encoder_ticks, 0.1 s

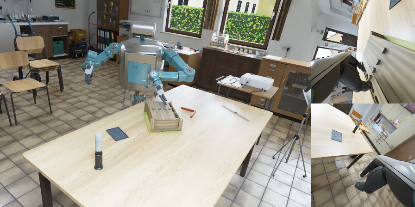R joints 19 47 5 134 45 -99 29, 432 -332 210, 0 1 -100, 100 0 0, 10, tips 15 29 124, 15 64 125, 6 44 75. L joints 76 42 -86 120 27 -115 75, 470 272 152, -10 49 -86, -95 -30 -6, 23, tips 15 -20 124, 15 -74 125, 7 -43 74. Torso joints 289. Base. Camera 2067 353 841, -91 -8 -40, -13 99 10
2266,2585,2101,3575,2558,926,2376,10,15,29,124,15,64,125,6,44,75,2909,2528,1071,3409,2355,734,2906,23,15,-20,124,15,-74,125,7,-43,74,289,0,0,2048

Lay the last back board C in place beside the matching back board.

2268,2585,2100,3576,2558,925,2377,9,16,30,124,15,65,125,6,44,74,2921,2557,1104,3422,2387,800,2920,7,15,-31,124,15,-62,125,7,-43,74,289,0,0,2048
